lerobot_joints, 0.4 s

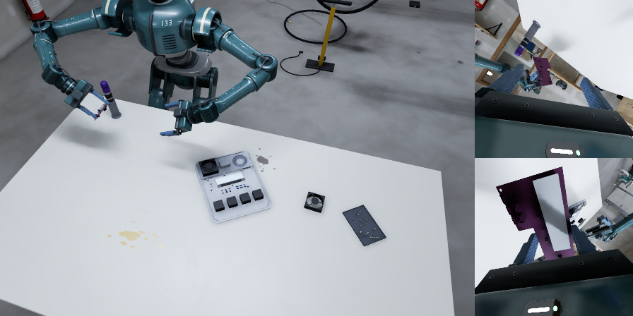R joints 85 54 -88 99 -53 54 -16, 476 -107 210, 2 77 -63, -74 44 51, 63. L joints 77 66 -87 99 -33 57 123, 449 169 204, 0 -90 -44, 91 18 -37, 110. Torso joints 355. Base. Camera 1260 710 1136, -59 -18 -78, -29 96 0
{"right_j1.pos": 84.9, "right_j2.pos": 53.9, "right_j3.pos": -88.2, "right_j4.pos": 99.4, "right_j5.pos": -52.6, "right_j6.pos": 54.3, "right_j7.pos": -16.3, "right_grip.pos": 58, "left_j1.pos": 77.4, "left_j2.pos": 66.0, "left_j3.pos": -87.3, "left_j4.pos": 99.4, "left_j5.pos": -33.3, "left_j6.pos": 56.5, "left_j7.pos": 122.6, "left_grip.pos": 100, "t1.pos": 354.6, "forward.pos": 0.0, "left.pos": 0.0, "turn_left.pos": 0.0}

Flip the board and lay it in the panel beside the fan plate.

{"right_j1.pos": 69.3, "right_j2.pos": 52.7, "right_j3.pos": -72.9, "right_j4.pos": 106.7, "right_j5.pos": -37.3, "right_j6.pos": 41.1, "right_j7.pos": -40.5, "right_grip.pos": 46, "left_j1.pos": 63.6, "left_j2.pos": 61.1, "left_j3.pos": -77.3, "left_j4.pos": 105.3, "left_j5.pos": -12.2, "left_j6.pos": 46.3, "left_j7.pos": 103.1, "left_grip.pos": 100, "t1.pos": 354.6, "forward.pos": 0.0, "left.pos": 0.2, "turn_left.pos": 0.0}
